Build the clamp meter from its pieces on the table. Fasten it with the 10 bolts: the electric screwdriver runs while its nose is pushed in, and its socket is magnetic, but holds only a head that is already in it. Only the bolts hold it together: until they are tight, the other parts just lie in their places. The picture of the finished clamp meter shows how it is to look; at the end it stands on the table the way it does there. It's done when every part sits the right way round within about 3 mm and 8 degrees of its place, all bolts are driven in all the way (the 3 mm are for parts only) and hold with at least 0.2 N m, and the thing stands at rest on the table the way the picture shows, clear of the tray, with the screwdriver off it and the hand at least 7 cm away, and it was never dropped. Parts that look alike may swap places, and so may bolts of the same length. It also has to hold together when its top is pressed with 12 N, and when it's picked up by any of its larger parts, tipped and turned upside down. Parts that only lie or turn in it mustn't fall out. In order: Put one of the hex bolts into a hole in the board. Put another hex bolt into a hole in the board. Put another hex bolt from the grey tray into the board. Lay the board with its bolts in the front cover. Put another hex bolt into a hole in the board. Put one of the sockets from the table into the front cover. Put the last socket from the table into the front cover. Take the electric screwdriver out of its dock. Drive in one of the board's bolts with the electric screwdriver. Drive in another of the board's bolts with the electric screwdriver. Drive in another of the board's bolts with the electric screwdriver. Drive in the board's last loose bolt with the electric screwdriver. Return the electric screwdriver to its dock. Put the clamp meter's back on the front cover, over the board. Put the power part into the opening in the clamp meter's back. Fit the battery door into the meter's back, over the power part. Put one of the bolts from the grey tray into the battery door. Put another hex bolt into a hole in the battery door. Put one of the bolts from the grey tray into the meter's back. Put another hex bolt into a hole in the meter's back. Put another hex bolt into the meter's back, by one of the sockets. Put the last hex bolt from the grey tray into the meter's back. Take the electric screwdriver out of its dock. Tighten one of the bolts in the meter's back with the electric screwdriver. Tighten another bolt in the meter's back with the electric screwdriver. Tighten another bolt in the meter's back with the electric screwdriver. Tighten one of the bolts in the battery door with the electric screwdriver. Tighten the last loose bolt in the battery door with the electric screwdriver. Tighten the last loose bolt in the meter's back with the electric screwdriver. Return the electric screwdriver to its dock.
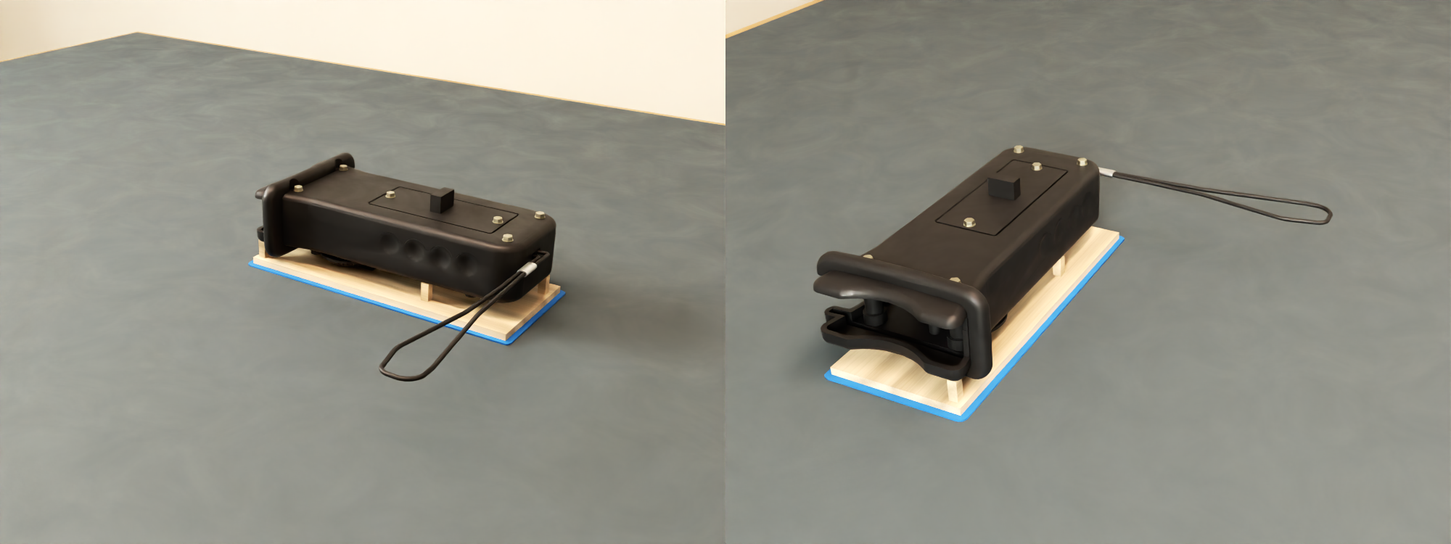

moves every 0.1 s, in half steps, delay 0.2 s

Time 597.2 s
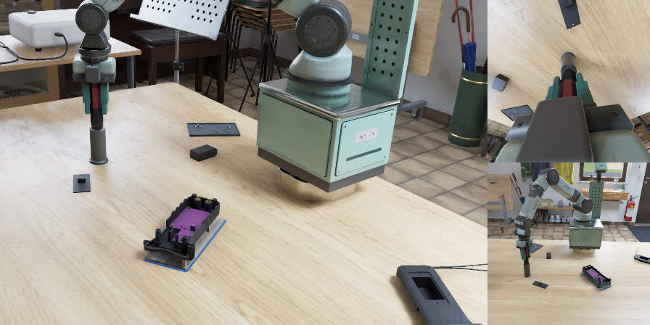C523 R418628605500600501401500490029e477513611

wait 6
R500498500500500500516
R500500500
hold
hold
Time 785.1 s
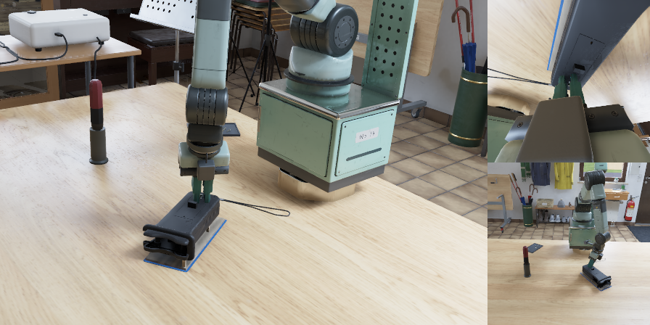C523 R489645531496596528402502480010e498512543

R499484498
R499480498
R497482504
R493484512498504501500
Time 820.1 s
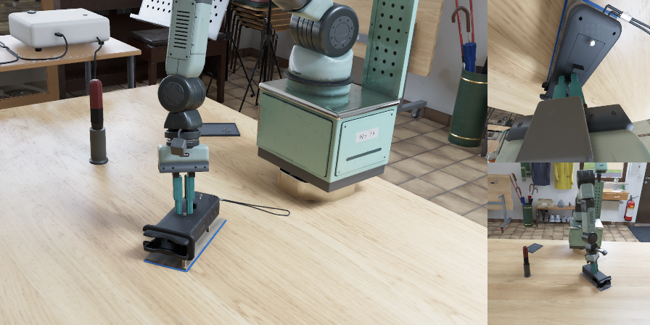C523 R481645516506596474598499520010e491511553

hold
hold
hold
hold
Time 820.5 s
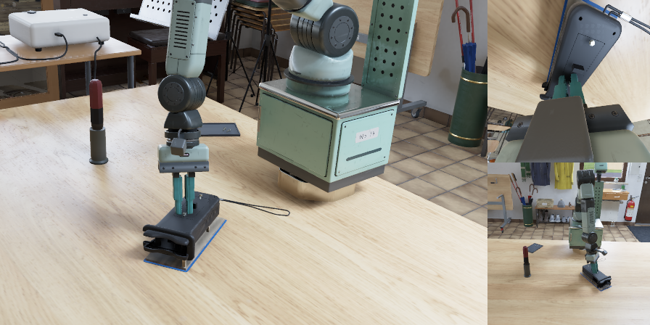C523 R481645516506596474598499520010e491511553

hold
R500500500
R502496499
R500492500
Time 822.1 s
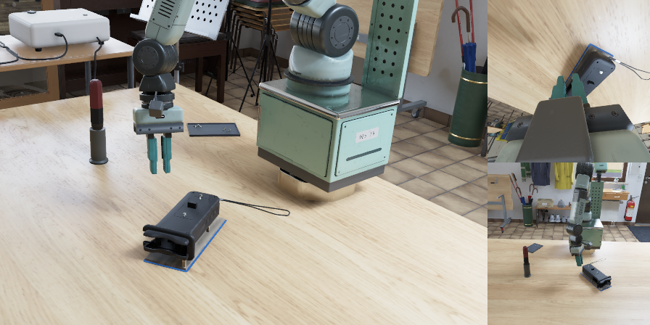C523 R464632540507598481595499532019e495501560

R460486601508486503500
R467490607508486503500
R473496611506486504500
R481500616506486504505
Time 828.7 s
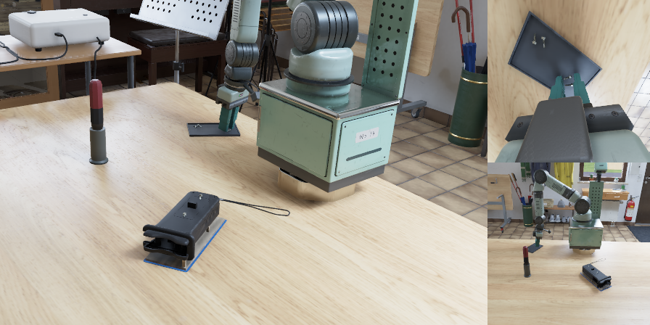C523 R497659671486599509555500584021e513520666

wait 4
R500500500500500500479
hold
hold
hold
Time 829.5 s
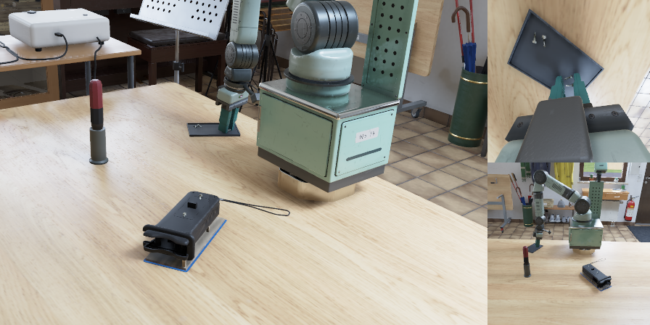C523 R497659670486599509555500584020e513520666

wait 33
R500498500
R500494500
R500492500
R500490500
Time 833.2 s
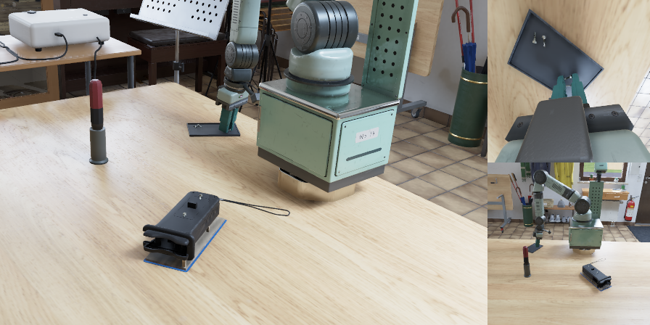C523 R497659670486599509555500584015e513520666

R499488503500504500500
R497488504500508500500
R493490503500518500500
R489490505500528500500
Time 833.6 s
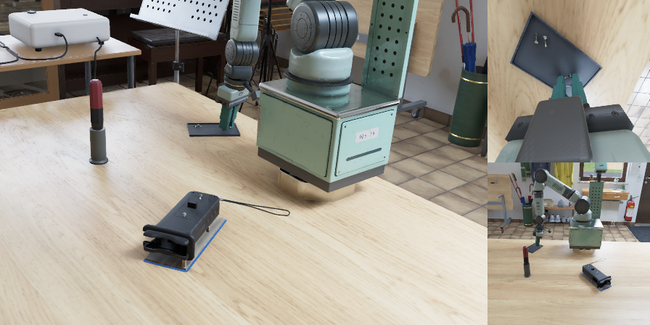C523 R496656671486599510557500582015e513517665

R486492507500540500500
R481494507500548500500
R479500508500556500500
R478504509500558500500
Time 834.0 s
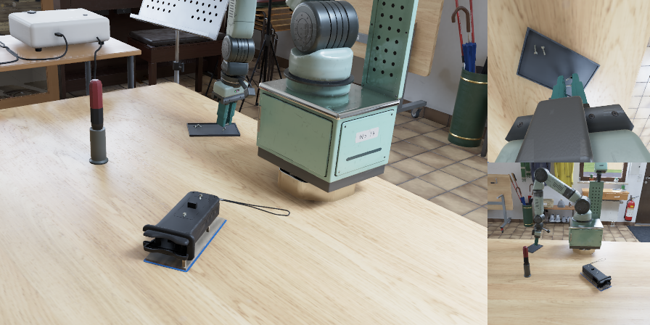C523 R494655672489599512575500566015e509516661

R478508506500552500500
R485510505500544500500
R488512503500534500500
R492512502500522500500
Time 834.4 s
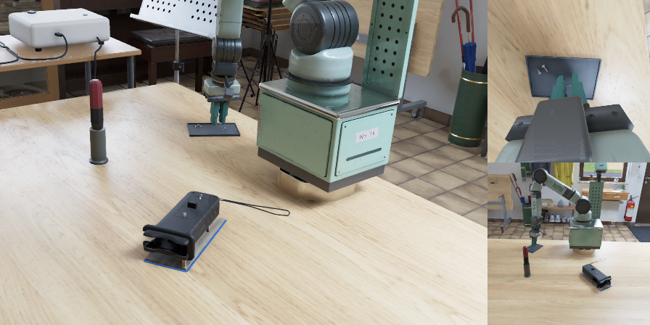C523 R489656673495599516595500532015e500518656

R496512500500512500500
R500508500
hold
hold
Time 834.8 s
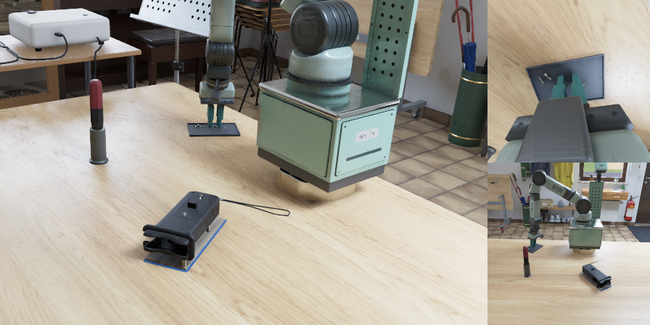C523 R488658674497599516598500518015e497520655

hold
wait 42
R500502500
hold
R500502500
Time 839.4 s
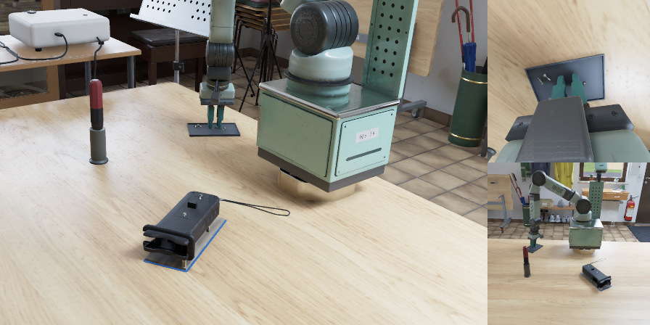C523 R488659674497599516598500518015e498520655

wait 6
R500500500500500500514
R500500500500500500506
hold
hold
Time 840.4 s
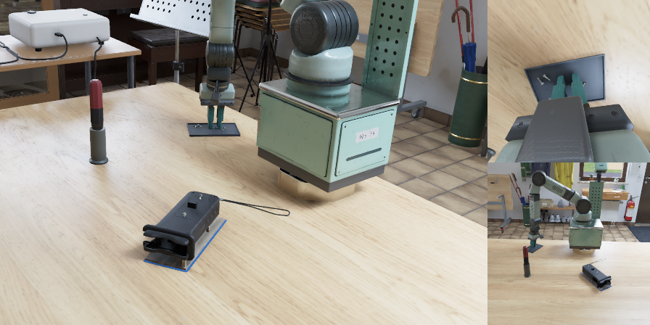C523 R488659674497599516598500518020e498520656

hold
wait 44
R500498500
R498496501
R500494500
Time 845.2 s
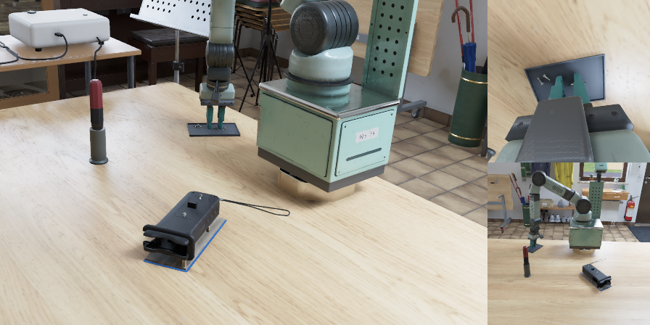C523 R488659674497599516598500518021e498520655

R500492500
R500488500502496499497
R500488500506490499500
R501492502510482502504
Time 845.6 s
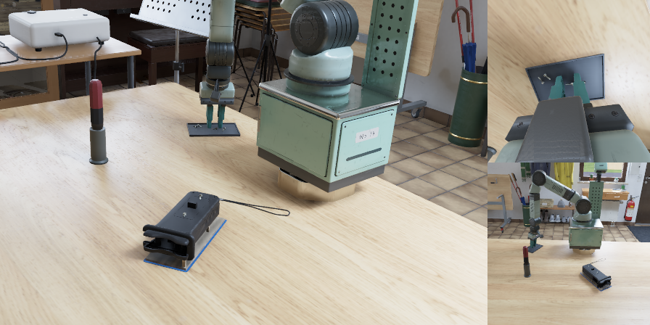C523 R488657674497599516598500518021e498518654

R502494504513470505500
R504494505519460507496
R502494504521452512500
R499496503522448514500
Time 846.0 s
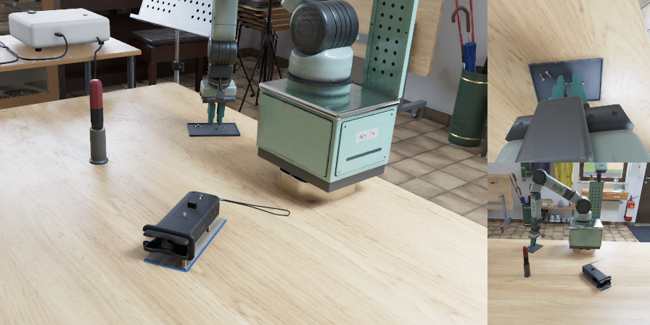C523 R488655674490596525592499539011e502518657

R498496501524444517500
R497496499523442520500
R496496497518442524500
R496496497517442525500
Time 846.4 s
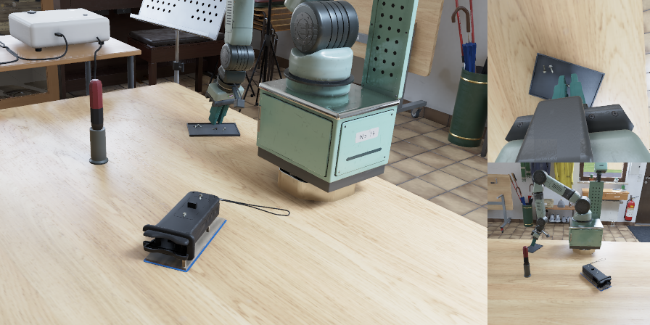C523 R488654675470590532572499569011e512522667

R497498495515442526500
R499500494510442526500
R501502493507444528500
R503504492504446527500
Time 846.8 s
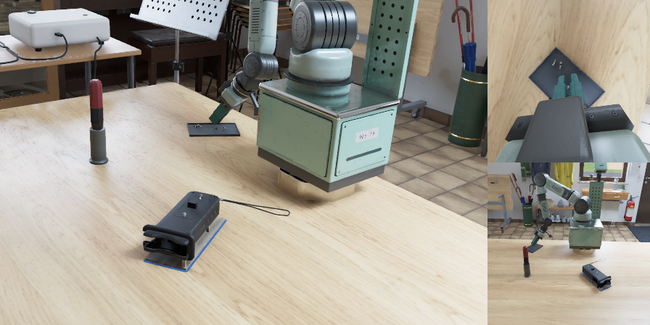C523 R487654674441578523536500593011e528529677

R503504492502452523500
R504504494501460520500
R502504495500472513500e535526512
R503504496500480509500
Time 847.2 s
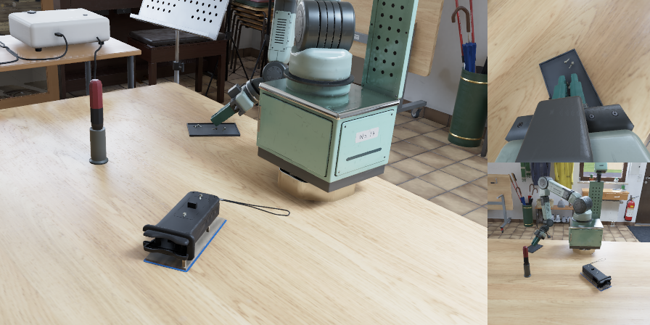C523 R488654672423564499499500600011e542537683

R502502499498488505500
hold
R500502500500500500500
hold
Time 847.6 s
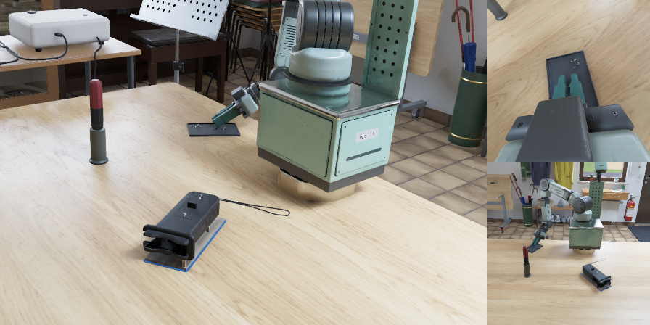C523 R488655671420560489486500599011e545539684

hold
hold
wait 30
R499504498
R499510498e487510502
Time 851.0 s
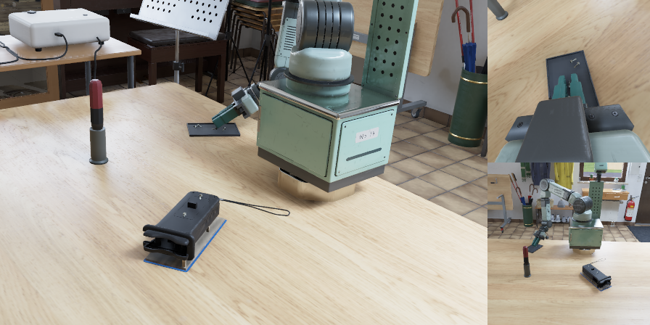C523 R488655671420560489487500599011e545540684

R497512499
R497506499
R500502500
hold
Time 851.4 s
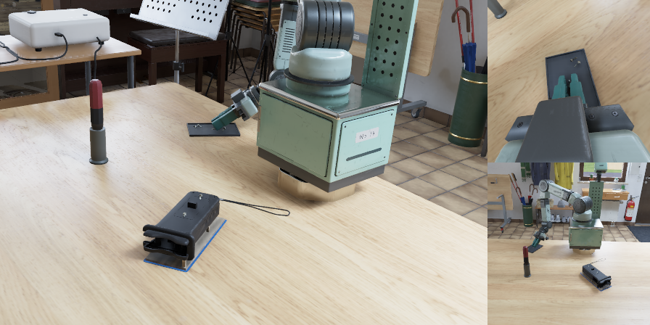C523 R488657671420560489487500599011e543541684

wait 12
R500500500500500500489
hold
hold
hold
hold
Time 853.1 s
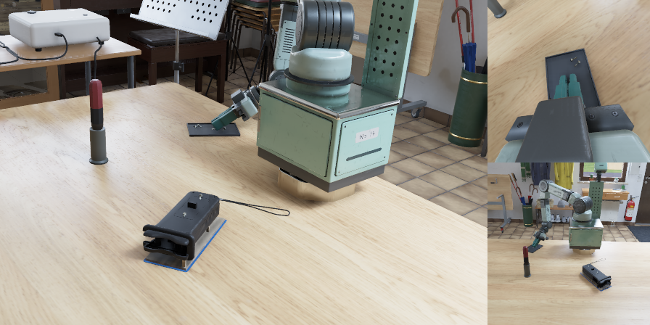C523 R488657671420560489487500599006e543541684

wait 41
R500498500
R500494500
R500490500
R500486500
R499482498
R496478495499500498500
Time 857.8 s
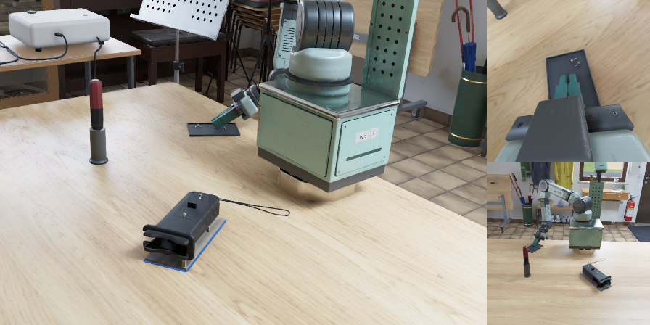C523 R488655671420560490487500599006e543539684

R489470490500500496500
R481460483501500493500
R469452473503500488500
R458444465503500483500
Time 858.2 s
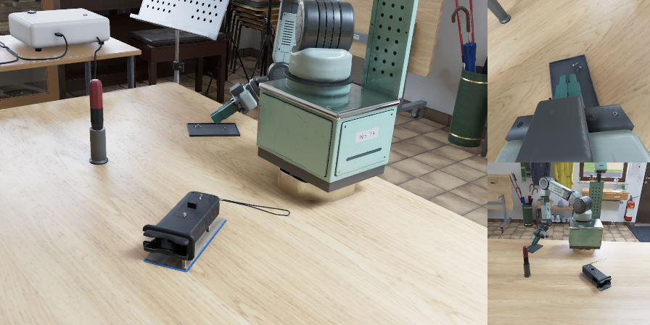C523 R486649670422562490487500599006e540531680

R452434456502500481500
R449428454503500479500
R445428451503498479500
R444428443502498477500
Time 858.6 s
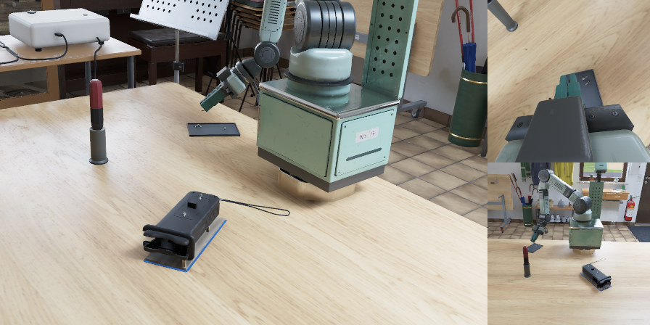C523 R476635661432573491487500599006e529512667

R446440439504500476500
R447450437506500475500
R451462430503502474500
R451466417504504471500
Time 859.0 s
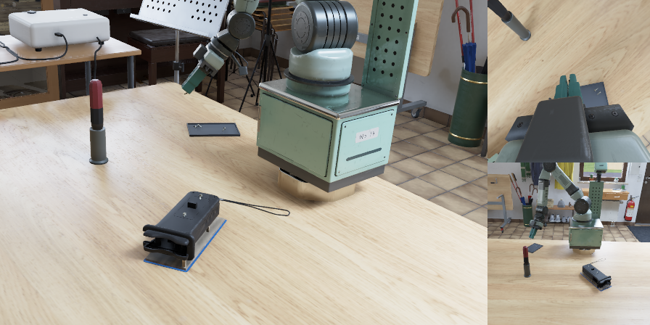C523 R465622649444583493487499599006e521495646

R453476407503506470500
R455486402503510470500
R462494398503518470500
R470498397501524470500
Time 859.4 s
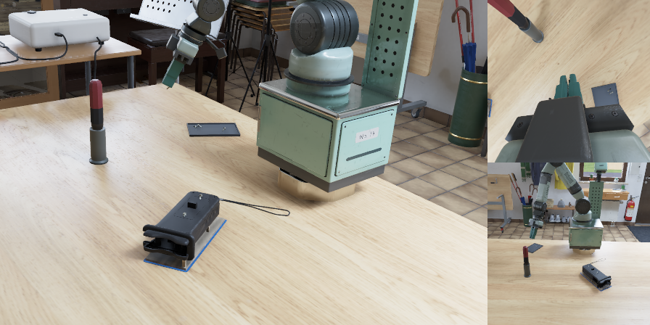C523 R455616631463593497490500600006e512489629

R475500399499532470500
R475504399497538470500
R481502396495542471500
R488500388492546470500e451528459
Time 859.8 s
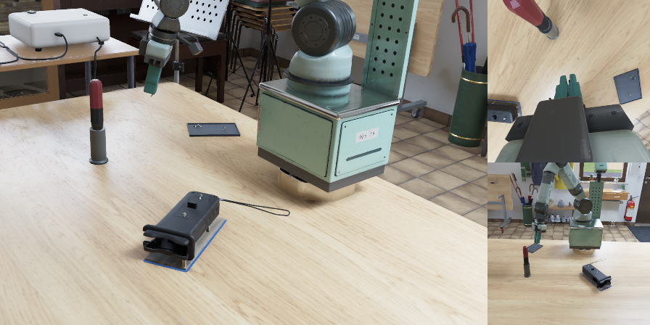C523 R447616607487599503515499599006e501491614

R498498385491550471500
R505496386488550475500
R510494387487550477500
R514496387486550480500e478518473
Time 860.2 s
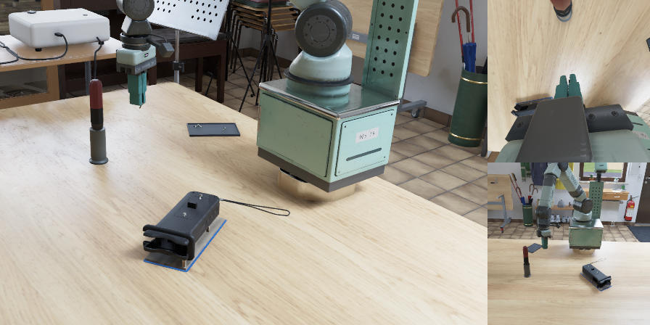C523 R446615585507600498545499589006e492496604

R520498386487550486500
R528500389489548490500
R535504394490548494500
R539510397494548496500
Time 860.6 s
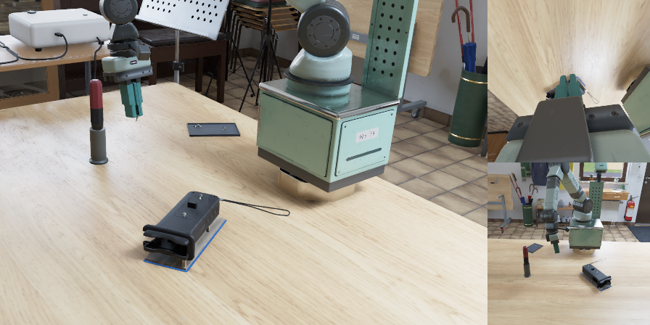C523 R451615558516597483577498564006e489498597

R540518403497548499500
R542522404497546499500
R547528404498546501500
R550536411498544501500
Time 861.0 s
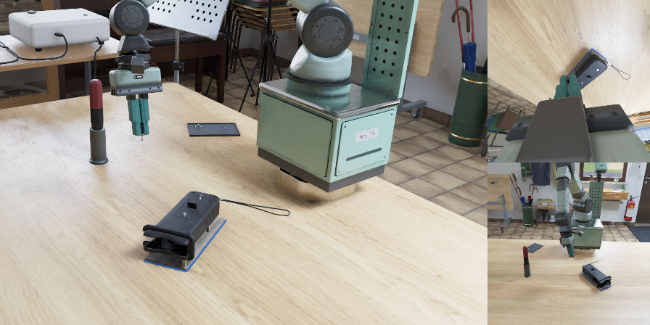C523 R459618535511596475595498532006e491497583

R555542411500544500500
R556544413500542500500
R555544420501542502500
R556544431501540502500
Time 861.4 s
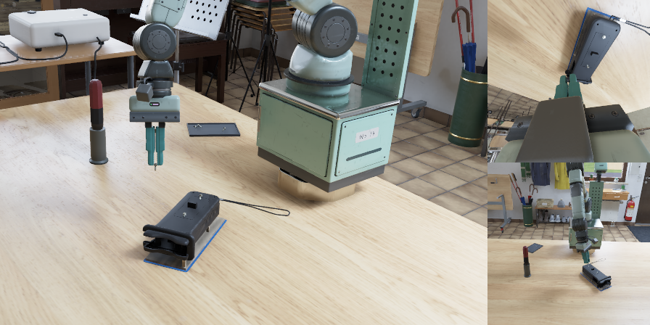C523 R471627516502596473600498500006e494500565

R552544442498534501500
R544542454498526501500
R534538466500520500500
R521530479500512500500
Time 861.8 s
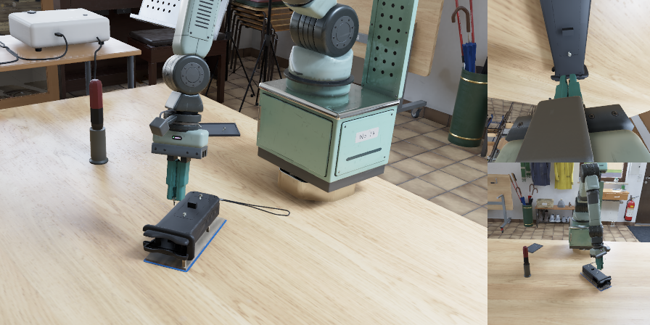C523 R481635504495596473597498476006e501506548

R511522490500506500500
R505516497
R502510499
hold
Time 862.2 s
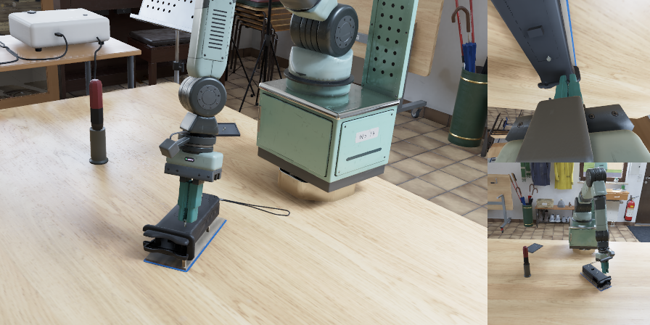C523 R485641500493596474595498468006e501509542

hold
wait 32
R499502498
R497506495
R497508493
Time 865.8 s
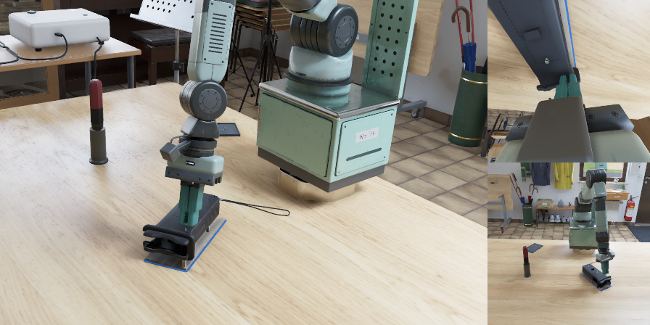C523 R485642500493596474595498468006e501510542

R497506495
hold
hold
hold
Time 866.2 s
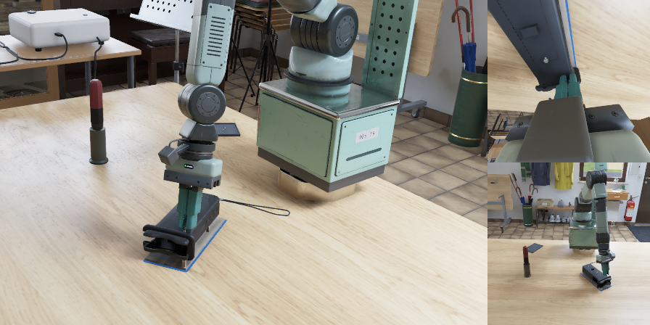C523 R484643499493596474595498468006e501511541

hold
hold
hold
R500502500
